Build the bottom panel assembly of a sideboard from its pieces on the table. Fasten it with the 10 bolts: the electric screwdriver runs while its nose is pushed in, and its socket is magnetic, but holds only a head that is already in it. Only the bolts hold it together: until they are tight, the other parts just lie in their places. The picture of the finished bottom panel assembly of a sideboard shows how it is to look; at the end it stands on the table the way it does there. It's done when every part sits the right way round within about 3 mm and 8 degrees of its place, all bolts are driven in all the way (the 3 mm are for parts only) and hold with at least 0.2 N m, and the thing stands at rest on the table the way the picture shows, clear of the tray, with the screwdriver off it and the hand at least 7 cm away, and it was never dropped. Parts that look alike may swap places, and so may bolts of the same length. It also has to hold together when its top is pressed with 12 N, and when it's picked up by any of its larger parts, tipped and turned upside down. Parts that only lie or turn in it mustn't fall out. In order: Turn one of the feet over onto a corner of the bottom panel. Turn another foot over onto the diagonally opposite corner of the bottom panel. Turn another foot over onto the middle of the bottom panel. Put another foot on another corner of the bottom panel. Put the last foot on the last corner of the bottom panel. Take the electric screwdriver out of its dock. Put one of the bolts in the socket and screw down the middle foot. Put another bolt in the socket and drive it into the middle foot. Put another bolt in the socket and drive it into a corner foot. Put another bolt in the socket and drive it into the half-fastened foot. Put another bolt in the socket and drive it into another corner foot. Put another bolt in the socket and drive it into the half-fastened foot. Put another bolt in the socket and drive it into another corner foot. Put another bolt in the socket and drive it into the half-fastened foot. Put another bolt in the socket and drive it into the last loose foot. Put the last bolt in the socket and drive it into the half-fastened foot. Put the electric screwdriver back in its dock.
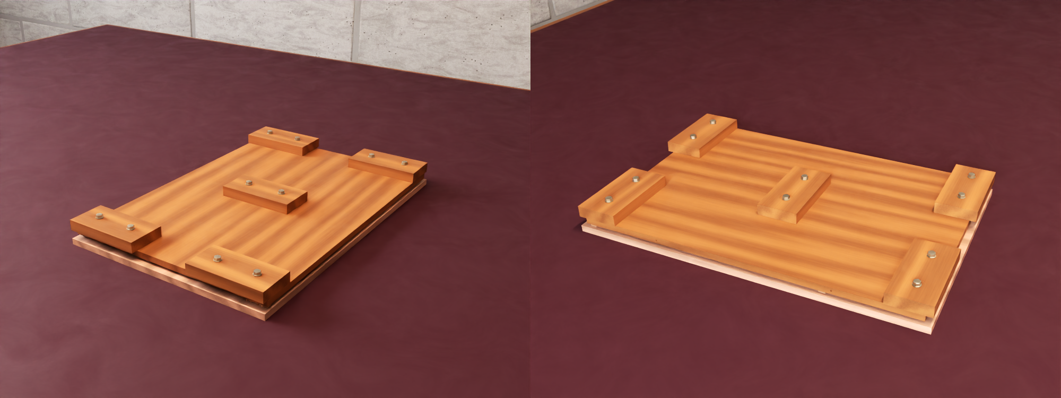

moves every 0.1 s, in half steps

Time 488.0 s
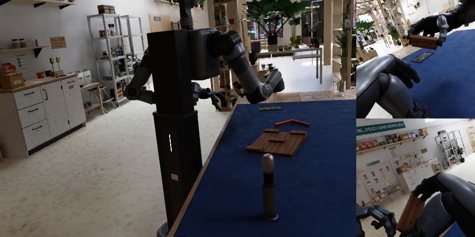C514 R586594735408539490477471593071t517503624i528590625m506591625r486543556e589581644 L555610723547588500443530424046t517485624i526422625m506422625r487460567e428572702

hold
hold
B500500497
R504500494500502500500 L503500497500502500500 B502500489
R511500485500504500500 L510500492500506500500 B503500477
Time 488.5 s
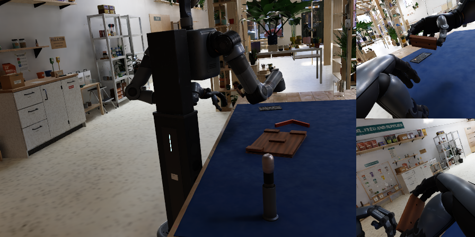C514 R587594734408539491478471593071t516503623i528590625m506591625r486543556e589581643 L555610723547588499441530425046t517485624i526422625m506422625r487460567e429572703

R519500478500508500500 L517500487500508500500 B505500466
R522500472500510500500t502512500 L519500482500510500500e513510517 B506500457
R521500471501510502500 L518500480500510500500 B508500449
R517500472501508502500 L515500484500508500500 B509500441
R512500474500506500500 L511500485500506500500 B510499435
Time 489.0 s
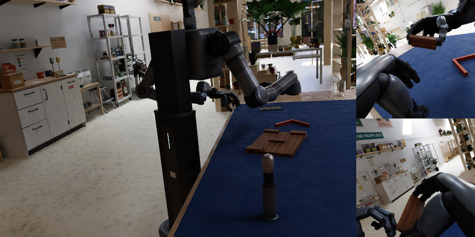C514 R606594712409539517505470595071t517503623i528590625m506591625r486543556e585581625 L572610710545588486423530444046t517485624i526422625m506422625r487460567e442574720

R510500477500506500500t501512500 L510500486500506500500 B510499429
R509500477500506500500 L508500486500506500500 B511499424
R505500479500506500500 L506500487500506500500 B512499420
R502500484 L505500490500504500500 B512499418
R501500491 L502498493500504500500 B512499418
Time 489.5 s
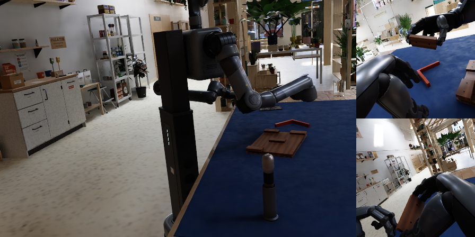C514 R621594679420539545536470589071t517503623i528590625m506591625r486543556e572581604 L588610689538589473409530472046t517485624i526422625m506422625r487460567e467576739

R500500496500502500500t500512500 L500498496 B512499420
R500500500 L500500500500500500500 B512499422
R500500504500498500500 L499500503 B511499425
R499500509 L498500507500498500500 B510499430
R501500515500496500500 L499500509500496500500 B509499437
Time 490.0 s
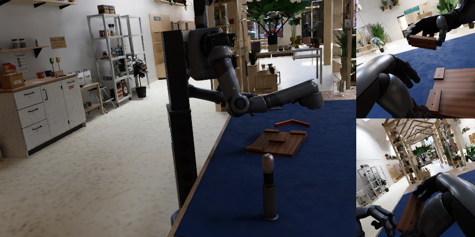C514 R625595651435539566559470575071t516503623i528590625m506591625r486543556e557581592 L596610669529589463405530498046t517485624i526422625m506422625r487460567e494576751

R503498518500496500500 L499500513500494500500 B508499444
R505498524500494500500 L500500517500494500500 B507499453
R506500526500492500500 L501500519500492500500e492494507 B506499462
R509500529500492500500t502512501 L502500521500492500500 B505499471
R510500532500492500500 L502500523500492500500 B503500481
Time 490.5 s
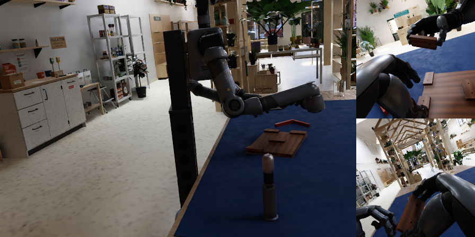C514 R626594642441538571565470570071t516503623i528590625m506591625r486543556e551581589 L599610662525589461405530507046t517485624i526422625m506422625r487460567e509574755

R510498532500492500500 L502500523500492500500 B501500492
R507500534498492501500t501512500 L500500523500490500500
R504500528497492499500 L501498519499492498500
R505500518 L501498513
R503500507 L502500506500498500500
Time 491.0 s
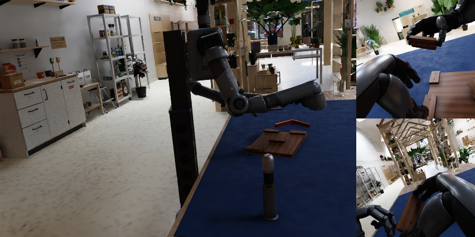C514 R628595648437539567561471574071t517503623i528590625m506591625r486543556e556581591 L599610667528588462405530501046t517485624i526422625m506422625r487460567e507572756

R501500504 L501500504
hold
hold
hold
Rt500512500
hold
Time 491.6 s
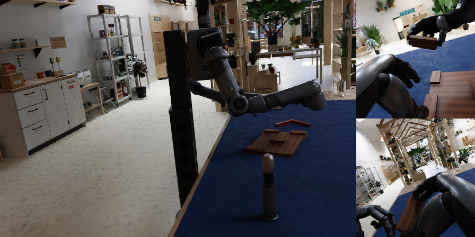C514 R628595648437539567561471574071t516503623i528590625m506591625r486543556e556581591 L599610667528588462405530501046t517485624i526422625m506422625r487460567e507572756

hold
hold
Rt501512500
hold
hold
hold
hold
Rt502512500
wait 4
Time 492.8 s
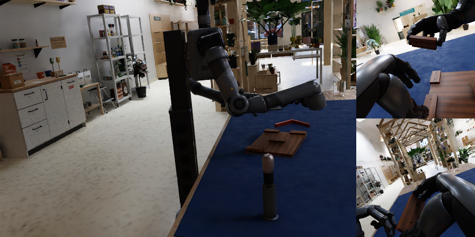C514 R628595648437539567561471574071t517503623i528590625m506591625r486543556e556581591 L599610667528588462405530501046t517485624i526422625m506422625r487460567e507572756

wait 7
Rt500512500
hold
hold
hold
Rt501512501
hold
Rt502512501
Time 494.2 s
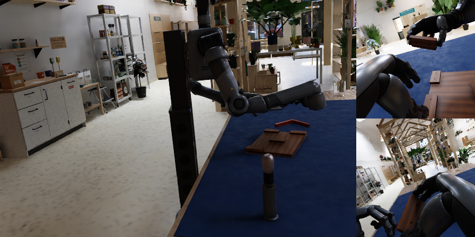C514 R628595648437539567561471574071t516503624i528590625m506591625r486543556e556581591 L599610667528588462405530501046t517485624i526422625m506422625r487460567e507572756

hold
hold
hold
Rt501512500
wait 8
Rt500512500
hold
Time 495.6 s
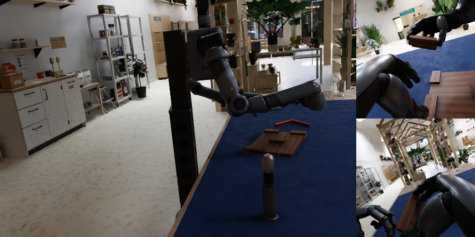C514 R628595648437539567561471574071t516503624i528590625m506591625r486543556e556581591 L599610667528588462405530501046t517485624i526422625m506422625r487460567e507572756

hold
Rt501512500i500494500
hold
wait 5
Rt502512500
hold
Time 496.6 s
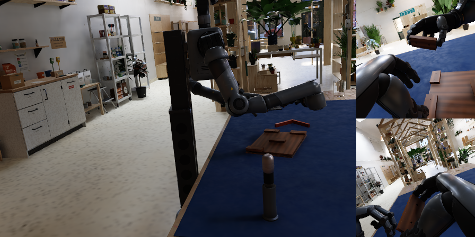C514 R628595648437539567561471574071t516503623i528590624m506591625r486543556e556581591 L599610667528588462405530501046t517485624i526422625m506422625r487460567e507572756

hold
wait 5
Rt500512500
hold
R499500498
R498502494496504501500
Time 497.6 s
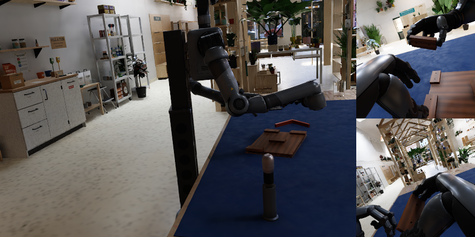C514 R628595648437539567561471574071t516503623i528590624m506591625r486543556e556581591 L599610667528588462405530501046t517485624i526422625m506422625r487460567e507572756

R494504485492508501500
R490508474487514501500
R485510465483520500500t501512500
R482514458477526502500
R478516455475528503500
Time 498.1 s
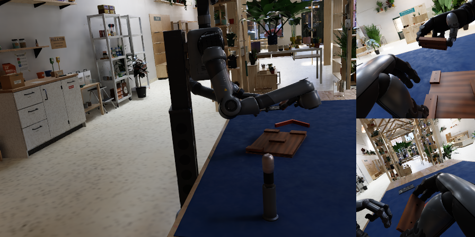C514 R625597641448548570572481567071t516503623i528590624m506591625r486543556e545581586 L599610667528588462405530501046t517485624i526422625m506422625r487460567e507572756

R477516455475528503500
R477518455475528501500t502512501
R477518457475526501500
R477518457475526503500
R479518457475528503500t501512500
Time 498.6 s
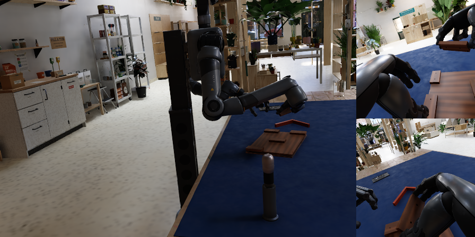C514 R620603628465564568588496548071t517503624i528590624m506591625r486543556e527579581 L599610667528588462405530501046t517485624i526422625m506422625r487460567e507572756

R480518458475528503500
R480516458473528502500
R481516460473528502500i500493500
R481516460475528503500t500512500
R481516460475528503500e453492516
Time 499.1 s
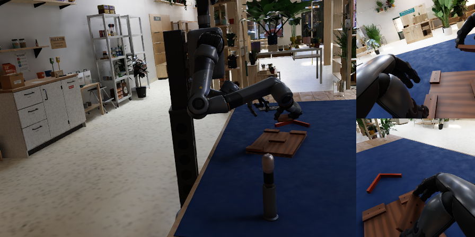C514 R615607617481579558597507523071t517503624i528590624m506591625r486543556e512575580 L599610667528588462405530501046t517485624i526422625m506422625r487460567e507572756

R481518460475528501500
R481518460475526501500
R481516460474526504500
R481516460474528504500
R481518460475528503500
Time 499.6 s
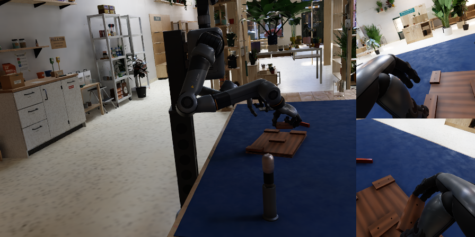C514 R610612605492591542599511495071t516503624i528590624m506591625r486543556e500573586 L599610667528588462405530501046t517485624i526422625m506422625r487460567e507572756

R481520460475528503500
R481522460473528502500
R481522460473528502500
R481520462474528504500
R482520464475528503500
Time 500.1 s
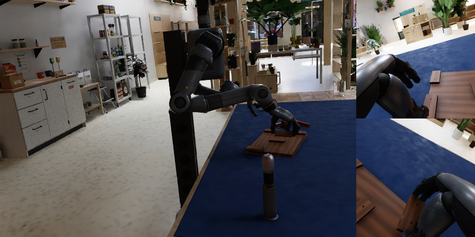C514 R605617593499598520594508466071t516503624i528590624m506591625r486543556e494573596 L599610667528588462405530501046t517485624i526422625m506422625r487460567e507572756

R484522463475526503500
R485526465477524502500t502512501
R487532473482520503500
R490534480485514501500t502512500
R496536489492508501500t501512500
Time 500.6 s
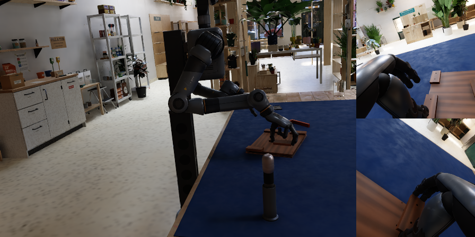C514 R602625584500600502585501447071t517503624i528590624m506591625r486543556e492574606 L599610667528588462405530501046t517485624i526422625m506422625r487460567e507572756

R500532496496504500500
R501522497e502500499
R500514500
Re499498492
hold
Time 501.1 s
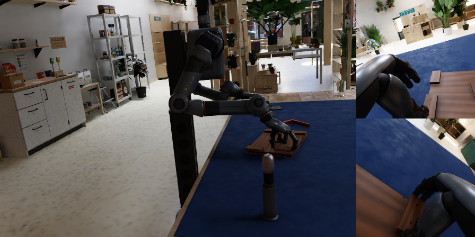C514 R602630584500600500584500446071t517503624i528590624m506591625r486543556e493574607 L599610667528588462405530501046t517485624i526422625m506422625r487460567e507572756

hold
Rt500512500i500493501
Ri500493501
hold
Ri500493500
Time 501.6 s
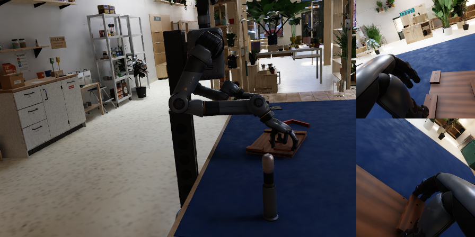C514 R602630584500600500584500446071t516503624i528590625m506591625r486543556e493574606 L599610667528588462405530501046t517485624i526422625m506422625r487460567e507572756

Ri500493500
Ri500493500
Rt501512500
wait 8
Rt502512500
hold
hold
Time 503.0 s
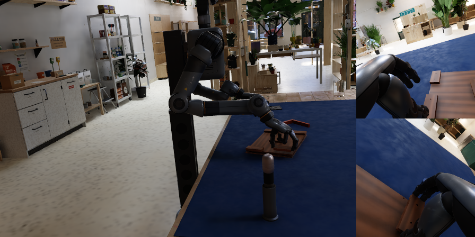C514 R602630584500600500584500446071t517503623i528590624m506591625r486543556e493574606 L599610667528588462405530501046t517485624i526422625m506422625r487460567e507572756

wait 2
Rt500512500
hold
Ri500493500
Ri500493500
hold
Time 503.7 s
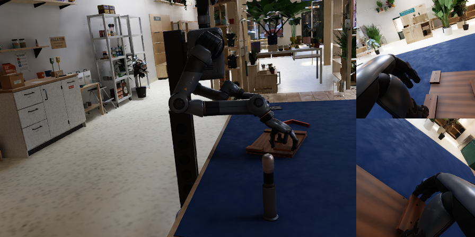C514 R602630584500600500584500446071t516503623i528590624m506591625r486543556e493574606 L599610667528588462405530501046t517485624i526422625m506422625r487460567e507572756

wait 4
Rt502512501
hold
hold
Rt501512500
hold
hold
Ri500493501
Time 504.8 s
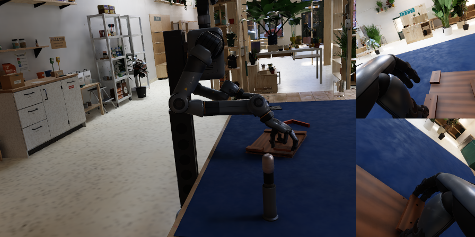C514 R602630584500600500584500446071t517503624i528590624m506591625r486543556e493574606 L599610667528588462405530501046t517485624i526422625m506422625r487460567e507572756

Rt500512500i500493501
hold
Ri500493500
Ri500493500
Ri500493500
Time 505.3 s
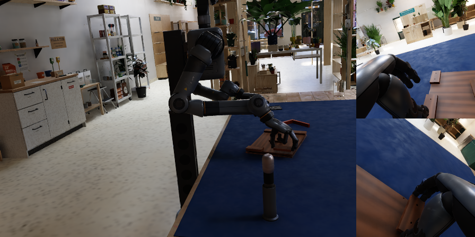C514 R602630584500600500584500446071t516503624i528590625m506591625r486543556e493574606 L599610667528588462405530501046t517485624i526422625m506422625r487460567e507572756

hold
Rt501512500
Ri500494500
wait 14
Rt502512501
Rm499495500
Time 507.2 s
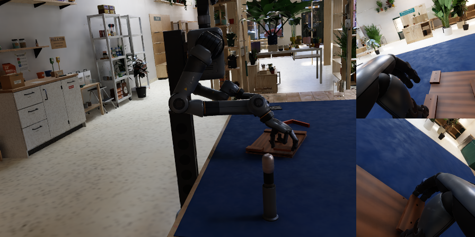C514 R602630584500600500584500446071t516503624i528590624m506591625r486543556e493574606 L599610667528588462405530501046t517485624i526422625m506422625r487460567e507572756

Rm499495500
R498502501t501512500m499495500
Ri500493501
R501504502498500501500
R503504503
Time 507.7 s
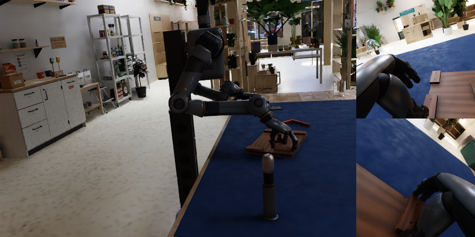C514 R601631584500600500584500446071t517504624i528590625m506591625r486543556e493574607 L599610667528588462405530501046t517485624i526422625m506422625r487460567e507572756

R504506505i500493500
R504508505498502501500i500493500
R502508506t500511500i500493500
R503508507i500493500
R505506507t500512500i500493500e503500492
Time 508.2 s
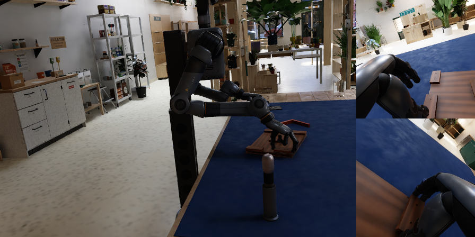C514 R603633586499600499584500445071t516503624i528590625m506591625r486543556e494575608 L599610667528588462405530501046t517485624i526422625m506422625r487460567e507572756

R504506505497500499500i500494500e502498484
R503506501i500494500
R502506499
R502506499
R500506500
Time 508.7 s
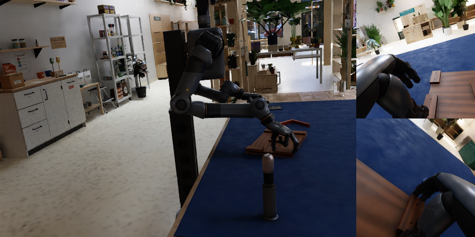C514 R603635586500600497584499445071t516503624i528590624m506591625r486543556e494575606 L599610667528588462405530501046t517485624i526422625m506422625r487460567e507572756

R500504500i500493501
R500504500i500493501
Ri500493501
R500500500t502512500i500493500
Ri500493500
Ri500493500
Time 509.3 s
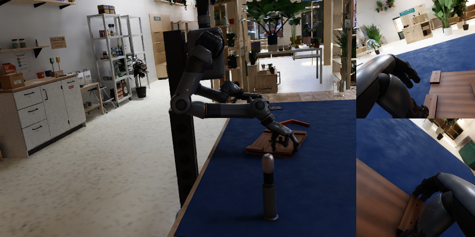C514 R603635586500600497584499445071t516503623i528590625m506591625r486543556e494575607 L599610667528588462405530501046t517485624i526422625m506422625r487460567e507572756

Ri500494500
Ri500494500
Rt501512500
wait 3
Rt500510501m500496500
R499500498t500504500i500498500m500498500
Rt500499500i500501500m500501500
hold
Rt500499500i500502500m500502500
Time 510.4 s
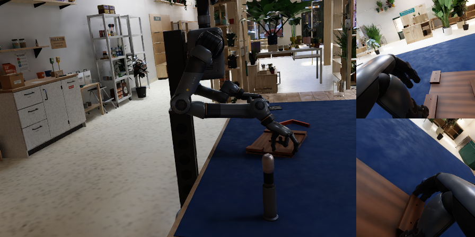C514 R603635586500600497584499445074t517501623i528591624m506592625r486543556e494575606 L599610667528588462405530501046t517485624i526422625m506422625r487460567e507572756

Rt500498500i500502500m500503500
Rt500495500i500505500m500505500
Rt500494500i501505500m500505500r500499505
Rt500496500m500503500
Rt500499500r500499505
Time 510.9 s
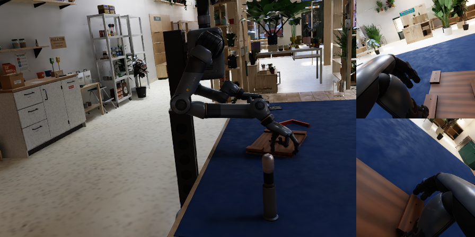C514 R603635586500600497584499445085t516495623i528597624m506597625r487542560e494575606 L599610667528588462405530501046t517485624i526422625m506422625r487460567e507572756

Rr500499505
Rr500499505
Rr500499504
hold
Rr500499501
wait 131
